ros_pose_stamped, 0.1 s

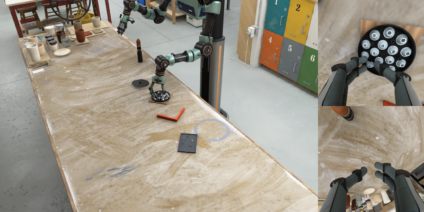R 503 -360 255, 36 -10 -93, 74 64 22, 16, tips 0 -17 146, 12 16 147, -12 16 147. L 536 290 39, 21 -5 -98, -74 64 -19, 14, tips 0 15 145, 12 -16 146, -12 -16 146. Base. Camera 1229 1829 1108, -34 -75 -57, -89 45 -6
right_pose: {position: {x: 0.5027, y: -0.3599, z: 0.2555}, orientation: {x: 0.422, y: 0.886, z: 0.034, w: 0.188}}
right_gripper: {position: 0.0161}
right_thumb: {thumb_x: 0.0000, thumb_y: -0.0171, thumb_z: 0.1455}
right_index: {index_x: 0.0115, index_y: 0.0157, index_z: 0.1467}
right_middle: {middle_x: -0.0115, middle_y: 0.0164, middle_z: 0.1466}
left_pose: {position: {x: 0.5364, y: 0.2896, z: 0.0390}, orientation: {x: -0.417, y: 0.902, z: -0.066, w: 0.087}}
left_gripper: {position: 0.0136}
left_thumb: {thumb_x: 0.0000, thumb_y: 0.0146, thumb_z: 0.1446}
left_index: {index_x: 0.0115, index_y: -0.0159, index_z: 0.1462}
left_middle: {middle_x: -0.0115, middle_y: -0.0161, middle_z: 0.1464}
base: {forward: 0.0000, left: 0.0000, turn_left: 0.000}

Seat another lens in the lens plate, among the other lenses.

right_pose: {position: {x: 0.5029, y: -0.3597, z: 0.2554}, orientation: {x: 0.422, y: 0.886, z: 0.033, w: 0.188}}
right_gripper: {position: 0.0167}
right_thumb: {thumb_x: 0.0000, thumb_y: -0.0175, thumb_z: 0.1451}
right_index: {index_x: 0.0115, index_y: 0.0161, index_z: 0.1468}
right_middle: {middle_x: -0.0115, middle_y: 0.0168, middle_z: 0.1466}
left_pose: {position: {x: 0.5387, y: 0.2915, z: 0.0368}, orientation: {x: -0.417, y: 0.902, z: -0.066, w: 0.087}}
left_gripper: {position: 0.0181}
left_thumb: {thumb_x: 0.0000, thumb_y: 0.0187, thumb_z: 0.1463}
left_index: {index_x: 0.0115, index_y: -0.0152, index_z: 0.1461}
left_middle: {middle_x: -0.0115, middle_y: -0.0162, middle_z: 0.1463}
base: {forward: -0.0001, left: 0.0000, turn_left: 0.000}
